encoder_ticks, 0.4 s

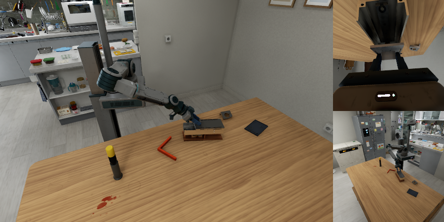R joints 99 74 63 120 40 -19 64, 503 -329 126, 75 -4 -66, 5 100 0, 40. Torso joints 572. Base. Camera 246 -1139 811, 6 81 -59, 100 -9 -2
3171,2885,2768,3414,2502,1835,2771,40,572,0,0,2048

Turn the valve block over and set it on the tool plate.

3171,2892,2766,3412,2497,1833,2770,30,572,0,0,2048
